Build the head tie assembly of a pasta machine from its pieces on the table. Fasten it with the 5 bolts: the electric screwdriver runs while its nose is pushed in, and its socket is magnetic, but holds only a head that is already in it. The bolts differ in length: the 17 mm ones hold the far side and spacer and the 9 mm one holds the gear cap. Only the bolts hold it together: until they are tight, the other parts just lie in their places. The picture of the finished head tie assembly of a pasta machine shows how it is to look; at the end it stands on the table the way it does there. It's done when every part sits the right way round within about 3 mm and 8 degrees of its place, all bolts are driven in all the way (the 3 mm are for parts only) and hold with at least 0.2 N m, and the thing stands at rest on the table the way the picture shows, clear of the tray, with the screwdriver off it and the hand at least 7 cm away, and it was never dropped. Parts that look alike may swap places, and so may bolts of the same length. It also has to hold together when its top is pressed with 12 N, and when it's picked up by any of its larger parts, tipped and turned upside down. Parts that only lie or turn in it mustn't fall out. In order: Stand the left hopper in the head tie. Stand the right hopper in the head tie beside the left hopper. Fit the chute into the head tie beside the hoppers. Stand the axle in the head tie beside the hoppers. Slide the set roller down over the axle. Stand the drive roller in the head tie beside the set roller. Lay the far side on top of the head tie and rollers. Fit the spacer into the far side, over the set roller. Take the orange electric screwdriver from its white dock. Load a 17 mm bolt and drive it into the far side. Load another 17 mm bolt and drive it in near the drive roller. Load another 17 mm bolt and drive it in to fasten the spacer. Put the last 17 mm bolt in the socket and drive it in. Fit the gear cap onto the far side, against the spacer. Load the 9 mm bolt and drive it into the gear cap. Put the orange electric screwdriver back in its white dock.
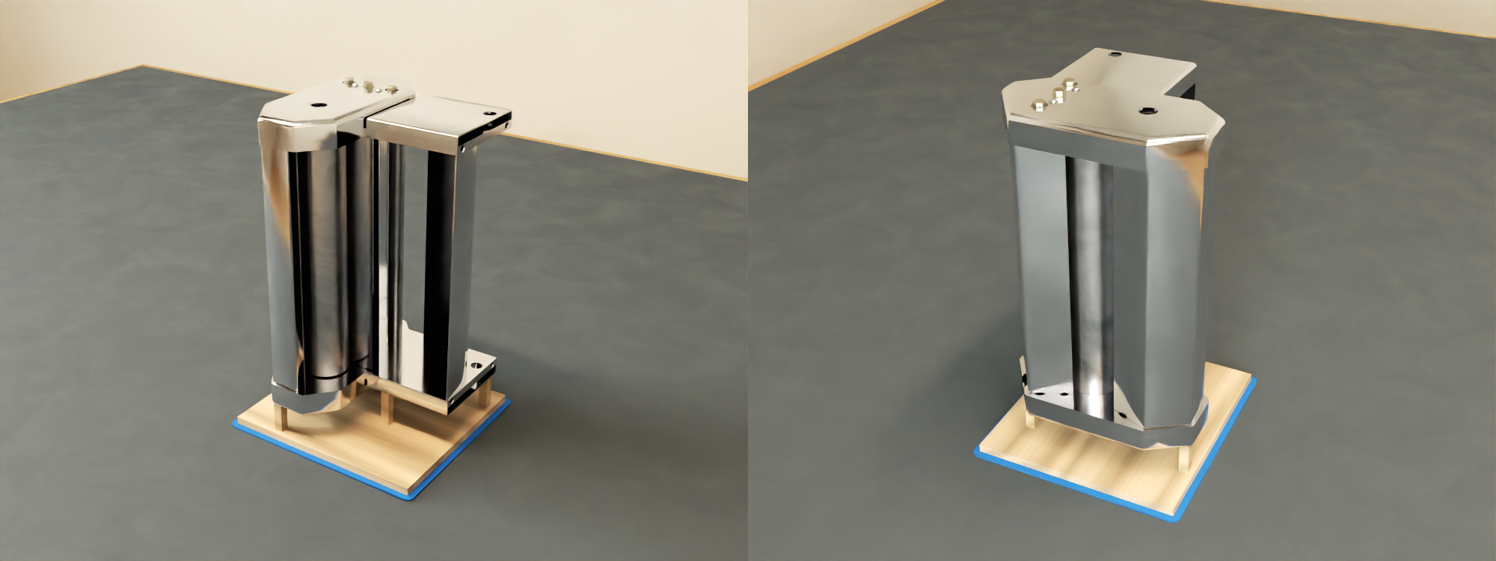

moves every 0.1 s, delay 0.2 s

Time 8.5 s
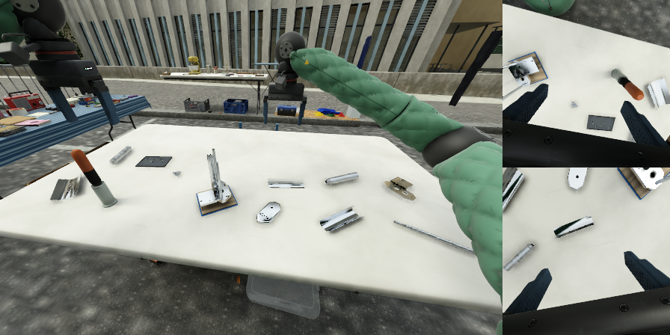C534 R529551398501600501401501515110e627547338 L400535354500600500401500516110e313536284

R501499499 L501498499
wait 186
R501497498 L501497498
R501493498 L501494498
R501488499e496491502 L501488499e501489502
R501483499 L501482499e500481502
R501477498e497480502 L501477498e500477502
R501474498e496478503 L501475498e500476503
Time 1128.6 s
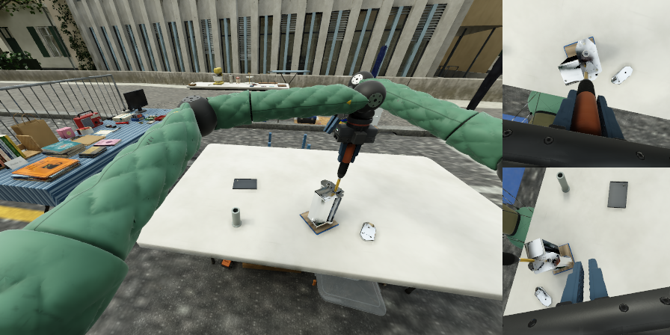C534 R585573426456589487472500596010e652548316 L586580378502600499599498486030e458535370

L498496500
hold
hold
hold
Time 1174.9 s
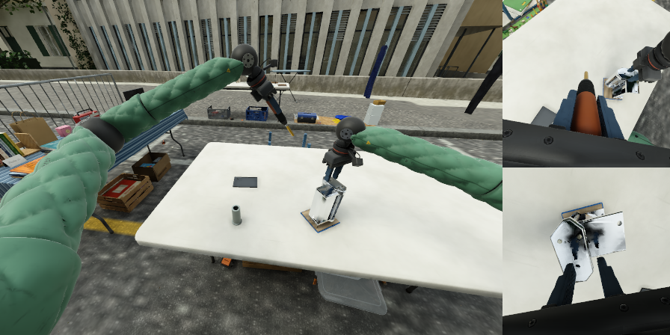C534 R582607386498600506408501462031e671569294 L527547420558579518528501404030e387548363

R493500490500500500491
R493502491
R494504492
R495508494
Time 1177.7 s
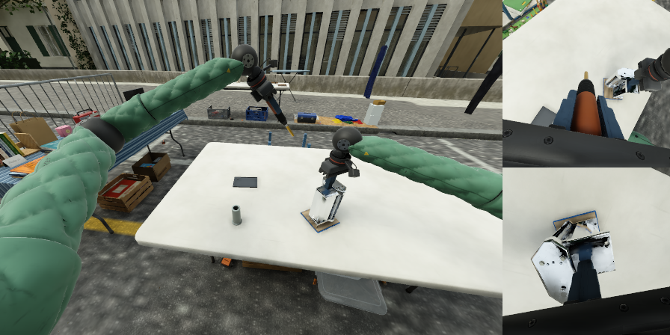C534 R579613380498600506408500462000e671572292 L527547420558579518528501404030e387548363

hold
hold
hold
hold
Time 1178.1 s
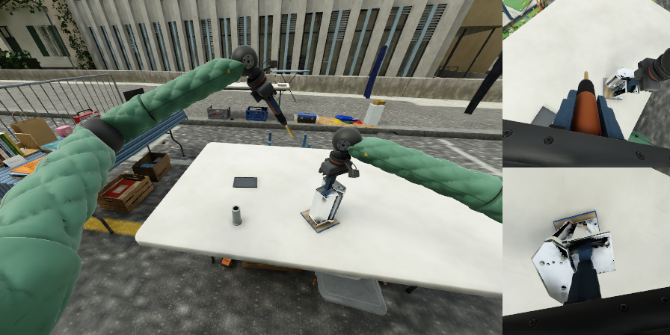C534 R579614380498600506408500462000e671575292 L527547420558579518528501404030e387548363

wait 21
R498498499
R498492500
R502488501
R510490503
R517494505
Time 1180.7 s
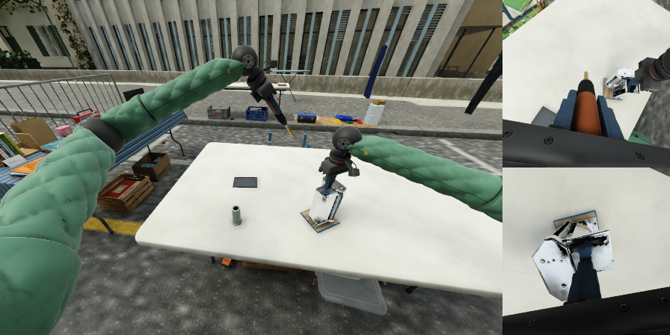C534 R579612380498600506408500462000e671575292 L527547420558579518528501404030e387548363

R518497507
R516500507
R512503505
R507504502
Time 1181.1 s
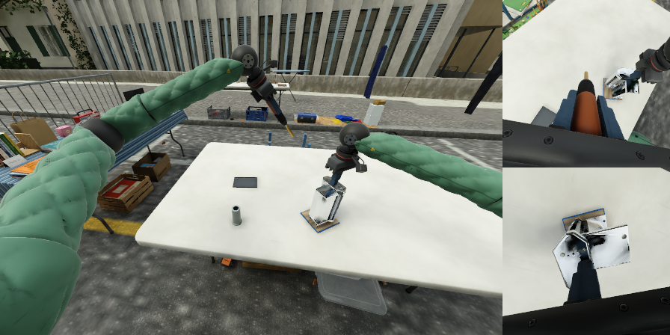C534 R586611383498600506408500462000e673573289 L527547420558579518528501404030e387548363

hold
hold
hold
hold
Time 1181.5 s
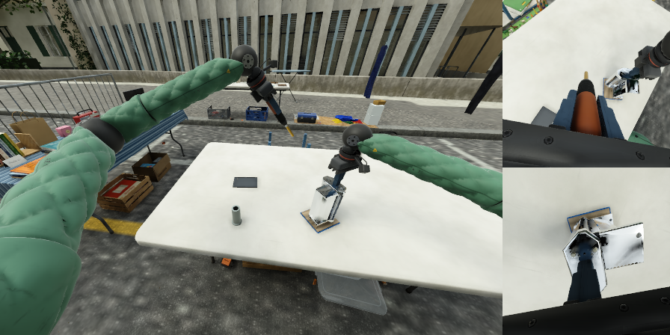C534 R589612384498600506408500462000e673574288 L527547420558579518528501404030e387548363

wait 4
R499500499
hold
R499501499
hold
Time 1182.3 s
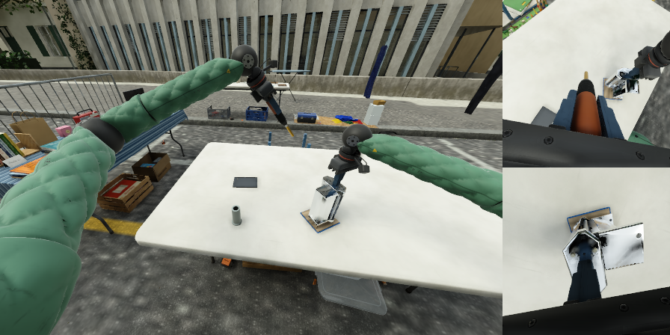C534 R589613384498600506408500462000e673574288 L527547420558579518528501404030e387548363

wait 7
R499500499e494512505
hold
hold
hold
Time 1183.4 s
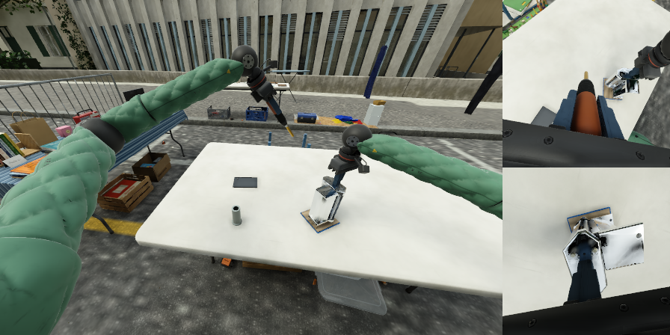C534 R589613384498600505408500462000e673576288 L527548420558579518528501404030e387549363

hold
hold
hold
hold
hold
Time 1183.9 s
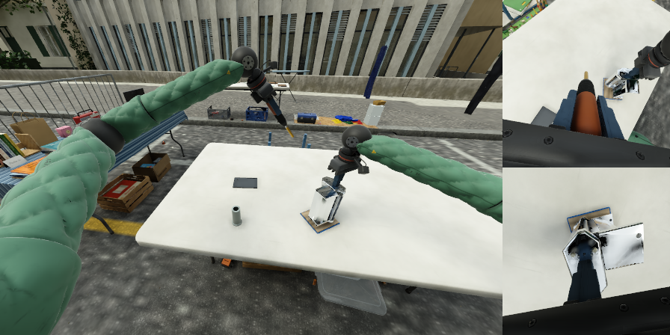C534 R589614384498600506408500462000e673577288 L527548420558579518528501404030e387549363

hold
hold
hold
hold
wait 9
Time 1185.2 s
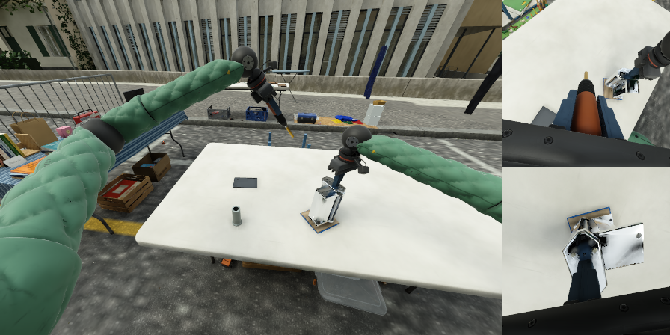C534 R589614384498600506408500462000e673577288 L527548420558579518528501404030e387549363

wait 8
R499500500
hold
R498500500500501500500
R498500499
hold
R499500498
hold
R500500498
hold
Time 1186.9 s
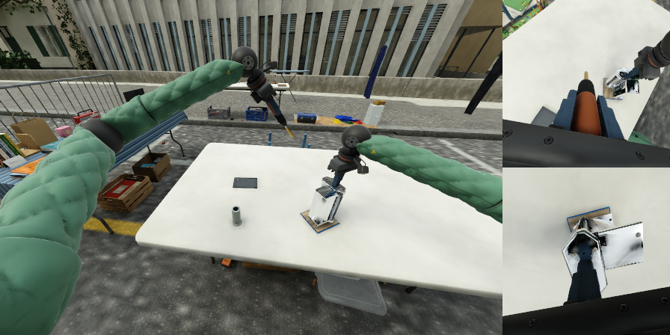C534 R589613384498600506407500462000e673577288 L527548420558579518528501404030e387549363

R500500499500499500500
R500501500
hold
R499500500500499500500
hold
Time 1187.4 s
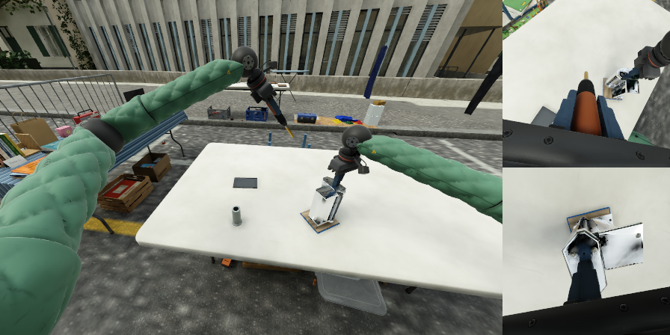C534 R589614384498600505408500461000e673577288 L527548420558579518528501404030e387549363

R498500499
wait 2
R499500498
R499500498500501500500
R500500499
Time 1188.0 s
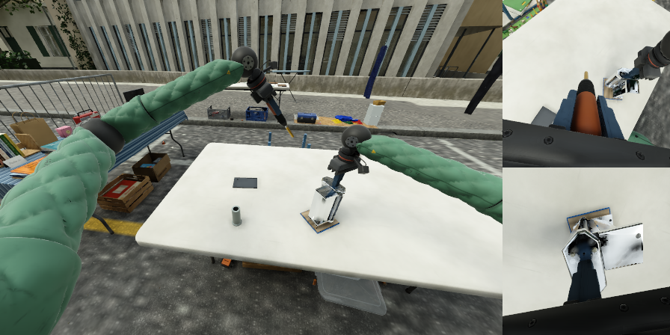C534 R588614384498600505408500461000e673577288 L527548420558579518528501404030e387549363

hold
hold
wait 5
Re493520505
hold
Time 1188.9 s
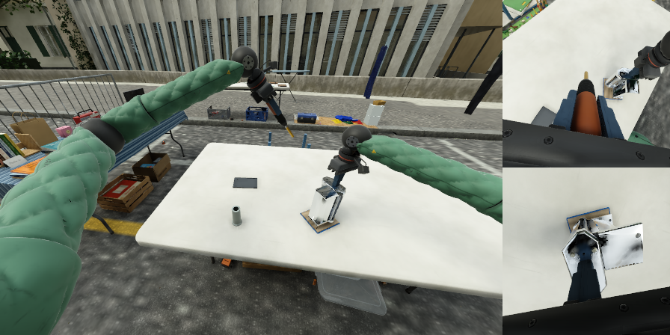C534 R589614384497600505408500461000e673577288 L527548420558579518528501404030e387549363

R499501499
hold
hold
hold
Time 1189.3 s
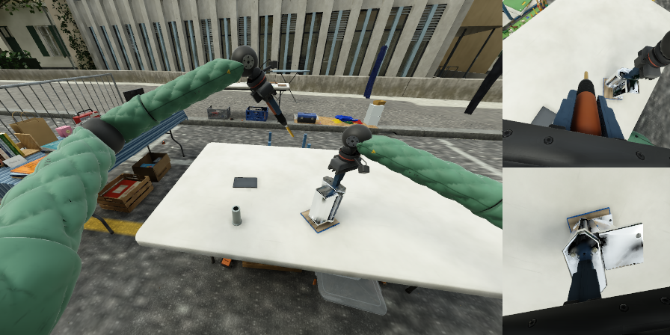C534 R589613384497600505408500461000e672581288 L527548420558579518528501404030e387549363

hold
hold
hold
hold
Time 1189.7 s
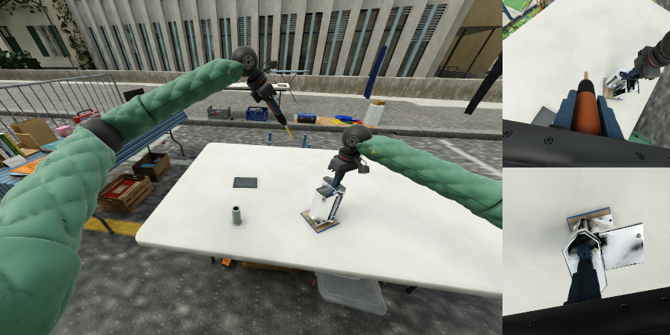C534 R589613384498600505408500461000e672581288 L527548420558579518528501404030e387549363

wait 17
R499500499
hold
hold
R499500498501501500500
R500499499
R500500499500501500500
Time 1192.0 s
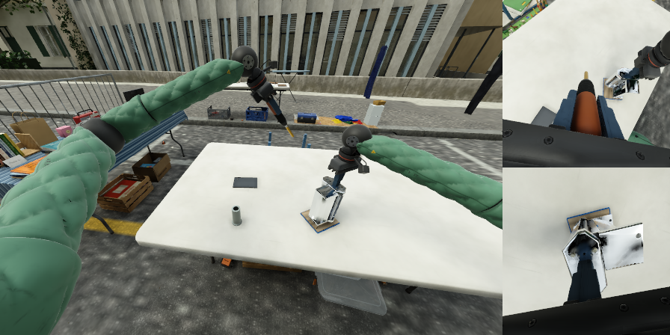C534 R589613384498600505408500461000e672581288 L527548420558579518528501404030e387549363

hold
R499500500
hold
R498499500500499499500
hold
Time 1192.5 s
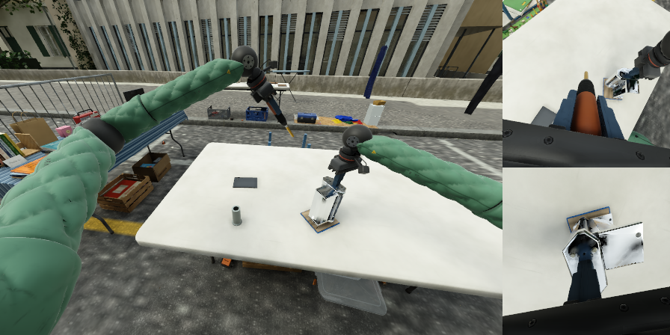C534 R589613384497600506407500463000e672581288 L527548420558579518528501404030e387549363

R498500499500499500500
hold
R498500498501499500500
hold
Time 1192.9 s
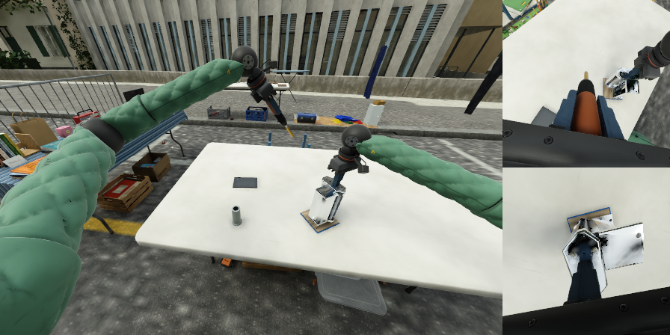C534 R589613384498600505408500462000e672581288 L527548420558579518528501404030e387549363

R499499498500499500500
hold
R500500499
R500500500500501500500
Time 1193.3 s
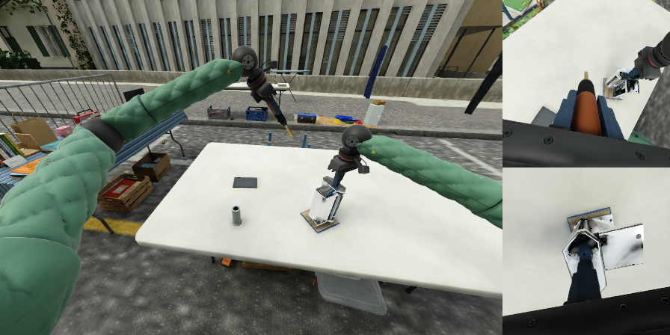C534 R589613384498600506408500460000e672581288 L527548420558579518528501404030e387549363

hold
R499500500
hold
hold
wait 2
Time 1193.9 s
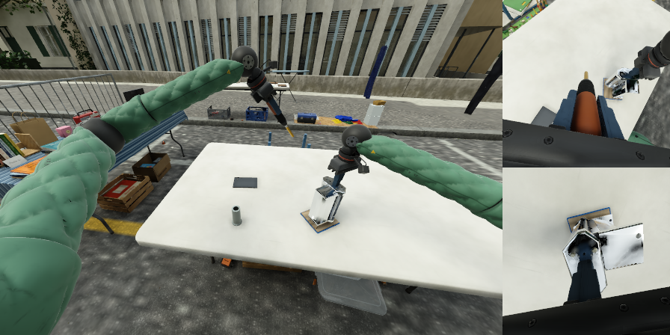C534 R589613384498600505408500461000e672581288 L527548420558579518528501404030e387549363

hold
hold
hold
Re495512504
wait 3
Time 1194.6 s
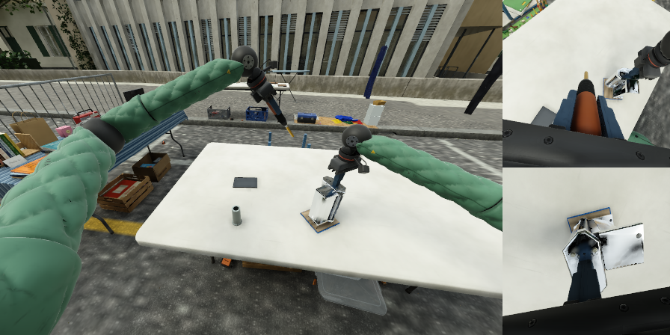C534 R589613384498600505408500461000e672582288 L527548420558579518528501404030e387549363

hold
hold
hold
hold
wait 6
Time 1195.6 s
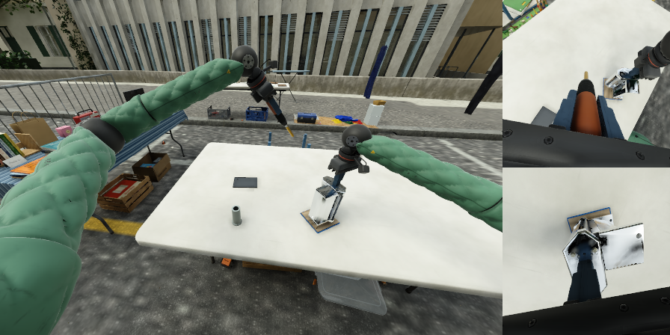C534 R589613384498600505408500461000e671583289 L527548420558579518528501404030e387549363

hold
hold
hold
hold
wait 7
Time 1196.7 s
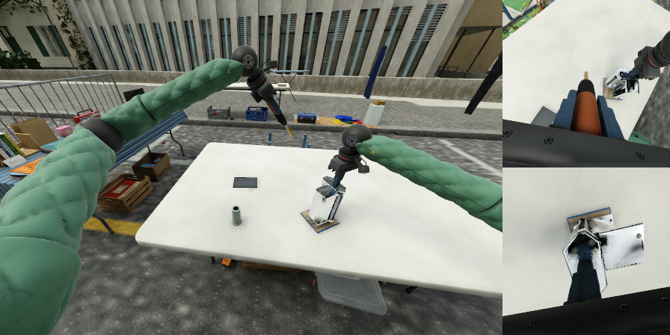C534 R589613384498600505408500461000e671583289 L527548420558579518528501404030e387549363

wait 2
R499499499
hold
R499500500500501500500
hold
R499499500501501500500
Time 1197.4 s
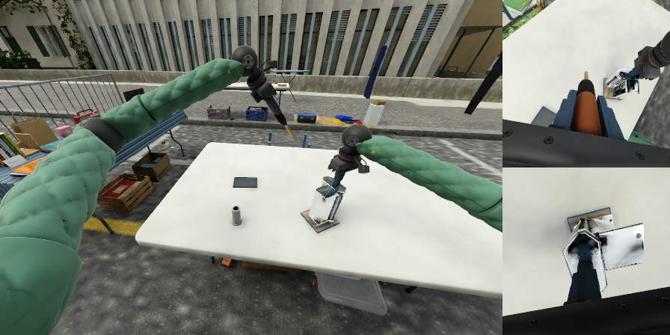C534 R589613384498600505408500461000e671583288 L527548420558579518528501404030e387549363

R498499500
R498500499
R498500499500500500500
R498500498
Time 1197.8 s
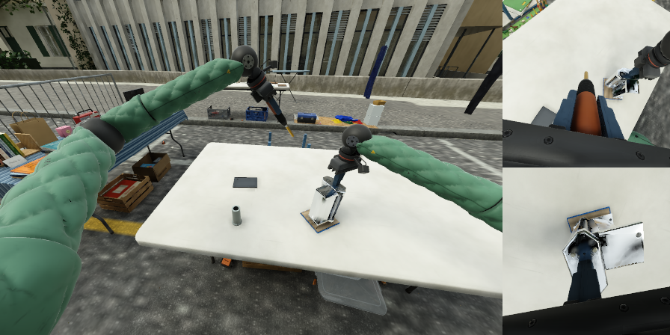C534 R589613384498600506407500463000e671583288 L527548420558579518528501404030e387549363

R498499498500499500500
R499499498
R500500499500499500500
hold
R500499500500499500500
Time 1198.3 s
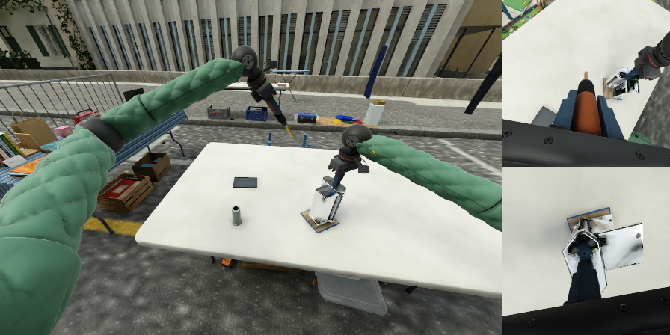C534 R589613384498600505408500462000e671583288 L527548420558579518528501404030e387549363

R499500500
hold
R498500500
hold
R498499500501501500500
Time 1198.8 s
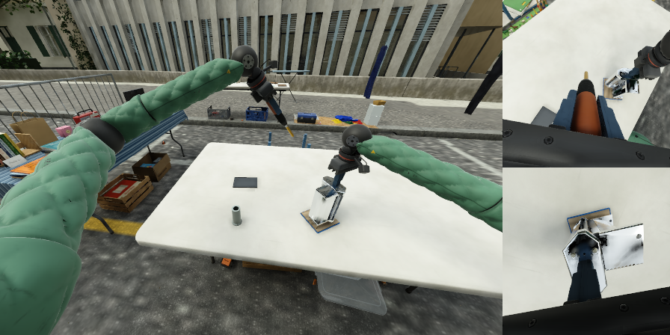C534 R589613384498600505408500461000e671583289 L527548420558579518528501404030e387549363

hold
R499500499
hold
hold
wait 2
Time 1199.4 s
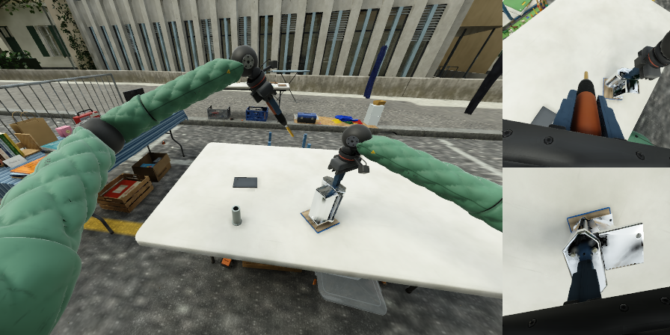C534 R589613384498600506408500461000e671583288 L527548420558579518528501404030e387549363

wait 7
R499499499
hold
hold
hold
hold
hold
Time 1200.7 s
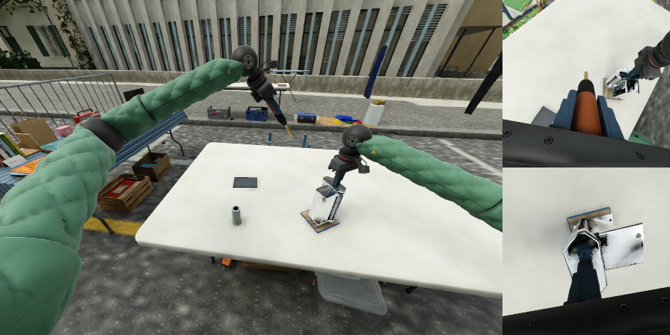C534 R589613384498600506408500461000e672583288 L527548420558579518528501404030e387549363

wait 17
R498500500
hold
R498500499500501500500
hold
R499499498500501500500
hold
R500500499
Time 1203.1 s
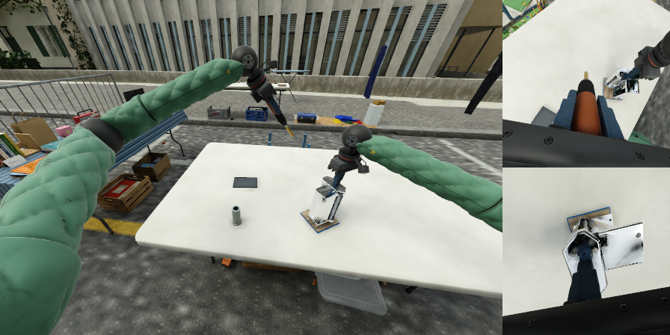C534 R589613384498600505407500462000e671583288 L527548420558579518528501404030e387549363

hold
R500499500500499500500
hold
R499500501
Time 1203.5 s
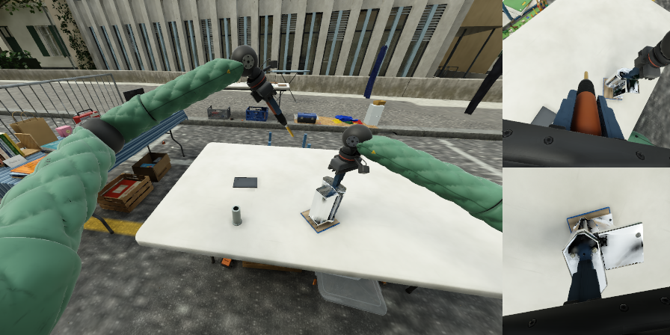C534 R589613384498600505407500463000e672583288 L527548420558579518528501404030e387549363

R498500500501499500500
R497500500
R497499499500499499500
hold
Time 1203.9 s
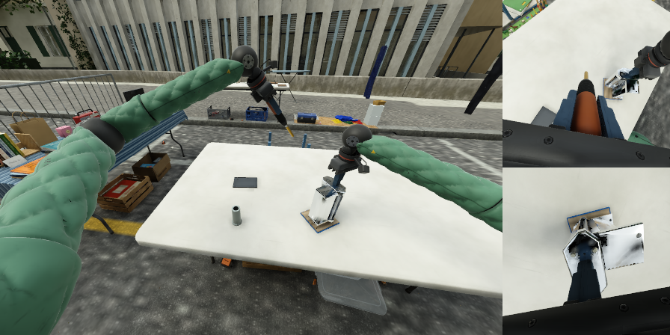C534 R589613384497600506408500461000e671583288 L527548420558579518528501404030e387549363

R498500499
R499500498
R500499498
R500499499500501501500
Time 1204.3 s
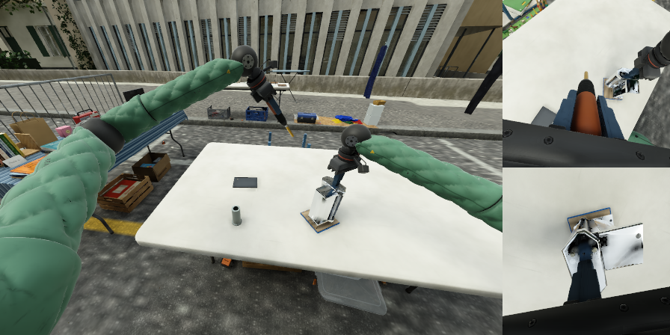C534 R589613384498600505408501461000e671583289 L527548420558579518528501404030e387549363

hold
R499500500
hold
hold
hold
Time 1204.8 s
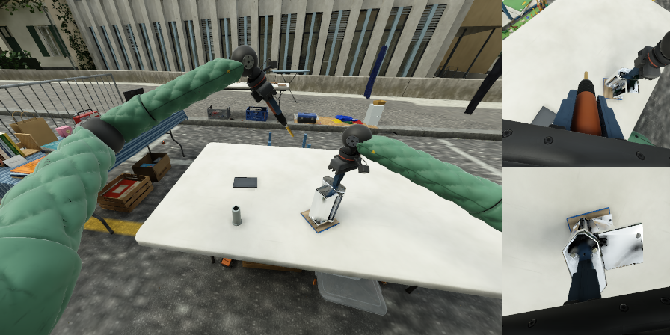C534 R589613384497600505408500462000e671583288 L527548420558579518528501404030e387549363

hold
hold
hold
Re495508504
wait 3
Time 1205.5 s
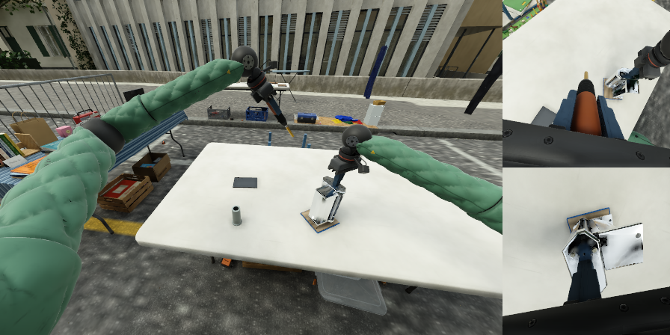C534 R589613384497600505408499462000e671584288 L527548420558579518528501404030e387549363

hold
hold
hold
hold
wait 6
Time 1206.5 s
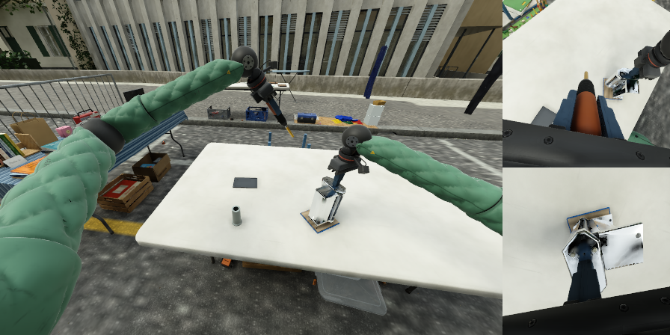C534 R589613384497600505408500462000e671585288 L527548420558579518528501404030e387549363

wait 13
R499500499
hold
hold
R500500499
R500500499501501499500
R500500500
R499500500500501500500
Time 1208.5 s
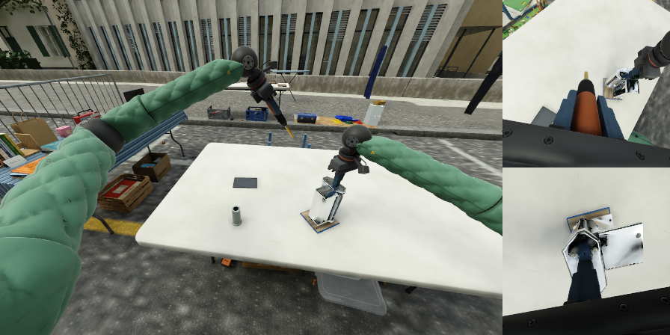C534 R589613384497600505408500462000e671585288 L527548420558579518528501404030e387549363

hold
R498500500
R498500499500499500500
hold
